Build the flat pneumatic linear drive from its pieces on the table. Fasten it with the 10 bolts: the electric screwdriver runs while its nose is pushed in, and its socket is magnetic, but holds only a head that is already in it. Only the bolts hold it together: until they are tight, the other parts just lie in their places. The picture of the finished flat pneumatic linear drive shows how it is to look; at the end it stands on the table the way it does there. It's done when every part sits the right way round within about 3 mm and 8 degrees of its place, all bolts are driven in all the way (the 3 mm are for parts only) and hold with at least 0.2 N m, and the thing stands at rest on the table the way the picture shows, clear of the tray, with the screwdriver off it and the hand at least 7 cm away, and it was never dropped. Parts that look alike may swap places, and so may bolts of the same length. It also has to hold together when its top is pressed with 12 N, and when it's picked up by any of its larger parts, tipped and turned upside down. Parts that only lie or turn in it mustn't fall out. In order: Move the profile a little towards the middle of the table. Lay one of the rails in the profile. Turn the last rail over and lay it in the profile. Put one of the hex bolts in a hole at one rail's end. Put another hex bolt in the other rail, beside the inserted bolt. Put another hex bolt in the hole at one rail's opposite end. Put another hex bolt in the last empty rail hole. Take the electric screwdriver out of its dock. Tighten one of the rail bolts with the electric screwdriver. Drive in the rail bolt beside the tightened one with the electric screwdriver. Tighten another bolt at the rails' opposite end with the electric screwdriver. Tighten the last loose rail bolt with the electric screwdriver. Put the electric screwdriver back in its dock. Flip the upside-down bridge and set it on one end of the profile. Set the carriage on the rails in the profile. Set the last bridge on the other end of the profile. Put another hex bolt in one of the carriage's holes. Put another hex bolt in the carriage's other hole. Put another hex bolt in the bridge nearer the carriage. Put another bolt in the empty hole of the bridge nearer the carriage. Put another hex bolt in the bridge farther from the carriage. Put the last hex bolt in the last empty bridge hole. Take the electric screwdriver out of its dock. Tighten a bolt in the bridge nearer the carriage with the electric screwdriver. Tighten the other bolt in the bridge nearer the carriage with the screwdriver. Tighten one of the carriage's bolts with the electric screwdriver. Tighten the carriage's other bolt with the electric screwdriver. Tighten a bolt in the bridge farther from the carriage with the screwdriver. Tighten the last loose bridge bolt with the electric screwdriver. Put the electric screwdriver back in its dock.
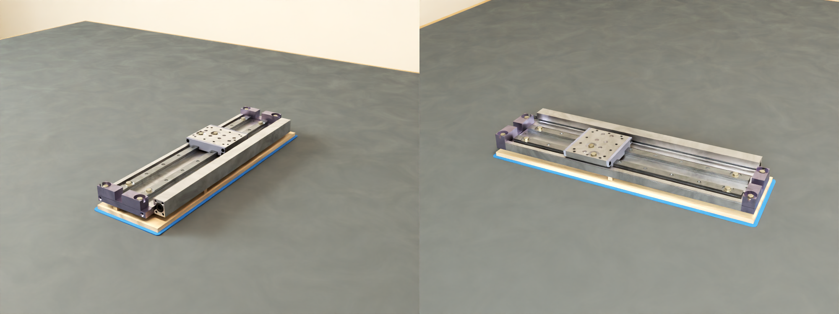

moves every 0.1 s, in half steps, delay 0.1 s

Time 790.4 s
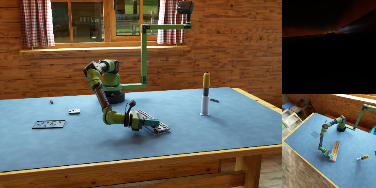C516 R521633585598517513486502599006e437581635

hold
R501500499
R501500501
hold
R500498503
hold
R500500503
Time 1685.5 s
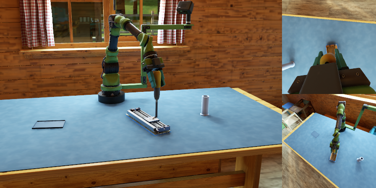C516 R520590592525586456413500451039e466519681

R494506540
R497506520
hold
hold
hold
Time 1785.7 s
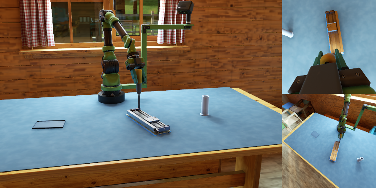C516 R499599646526586456413501450039e448515730

R500496500
R499494501
R497490500
R496480499
R489474494
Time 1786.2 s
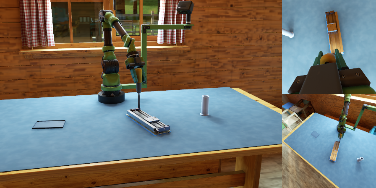C516 R499598646526586456413501451039e447515731

R468478484
R452484477
R456488478
R472492483
R486496491
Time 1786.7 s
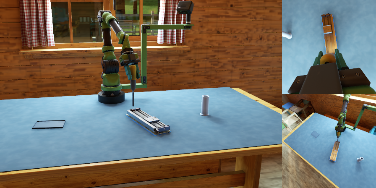C516 R491593642526586456413501450039e445516733

hold
hold
R500498500
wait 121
R500500500
R499504501
R500508503
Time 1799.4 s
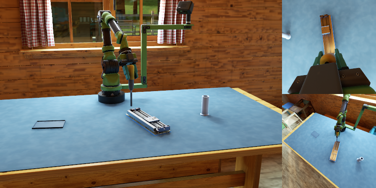C516 R489593640526586456413501451039e445516732

R500510503
R499508501
R499508501
R499508499
R500508497
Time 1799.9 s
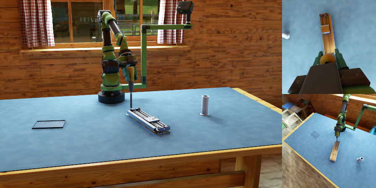C516 R489595641526586456413501451039e445515731

R500506500
R499506501
R499508501
R500510500
R499512499
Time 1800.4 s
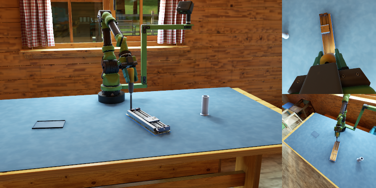C516 R489597640526586456413501451039e445515731

R499514499
R500514500
R501512501
hold
R499512501
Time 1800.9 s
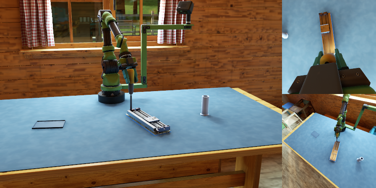C516 R489598640526586456413501451039e446515729

hold
R497512500
hold
hold
R500512500
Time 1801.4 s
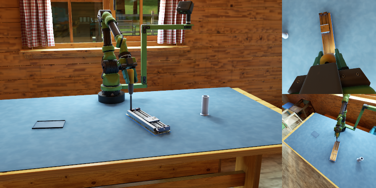C516 R488598640526586456413501451039e445515729

hold
hold
hold
R499512501
hold
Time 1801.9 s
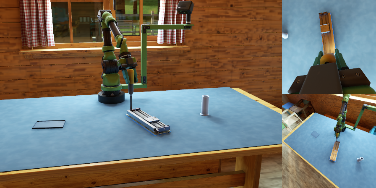C516 R489598640526586456413501451039e446515729

R499512501
hold
R499512501
hold
R500512503
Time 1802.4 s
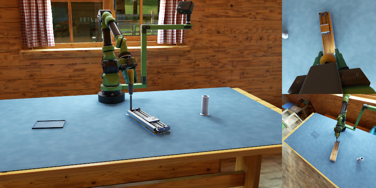C516 R489598640526586456413501451039e445515729

hold
R500512500
hold
R500514500
hold
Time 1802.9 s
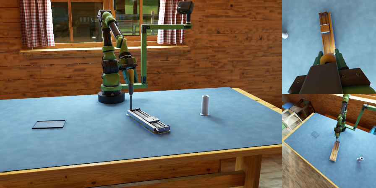C516 R489599640526586456413501451039e446515729

hold
hold
hold
hold
hold
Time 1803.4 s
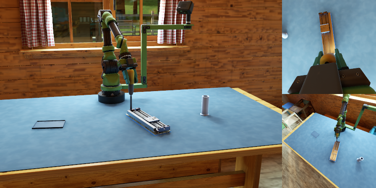C516 R489599640526586456413501451039e446515729

hold
R500512500
R500514500
hold
R499512501
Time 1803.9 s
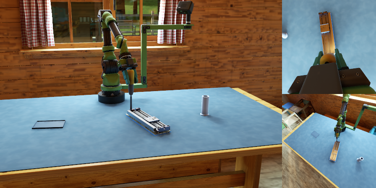C516 R489599640526586456413501451039e446515729

hold
R499512501
hold
hold
R499514501
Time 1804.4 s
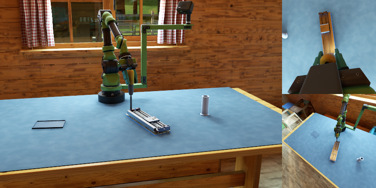C516 R489599640526586456413501451039e446515729

hold
hold
hold
R499516501
hold
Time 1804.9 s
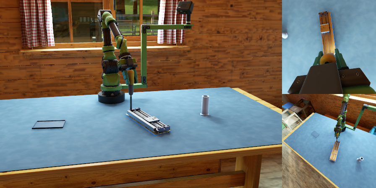C516 R489599640526586456413501451039e446515729

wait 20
R499514501
R499510501
R499504501
R499498501
R500494500
R500492500
R499486499
R499470499
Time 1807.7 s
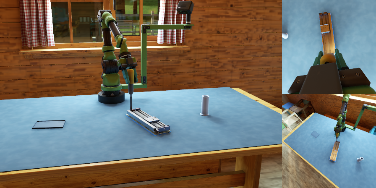C516 R489598640526586456413501451039e445515730

R503460500
R531448498
R562442498500498500500
R583448497
R593458496
